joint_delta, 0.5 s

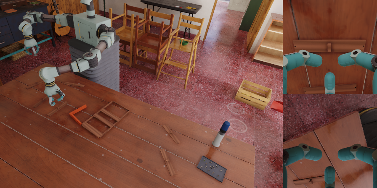R joints 89 65 -87 119 -126 111 64, 415 -330 139, 0 0 -100, -69 72 0, 30, tips 0 -23 133, 20 11 133, -20 11 132. L joints 84 26 -91 57 -124 101 35, 636 233 66, 0 0 -100, 82 57 0, 30, tips 0 23 133, 19 -11 132, -20 -11 132. Torso joints 311. Base. Camera 1140 1224 997, -66 -39 -64, -57 82 8

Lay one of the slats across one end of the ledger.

R499501501500501499501499t500500500i500500500m499500500 L475495503488497474506497t500497499i498501500m502501500 B500500500
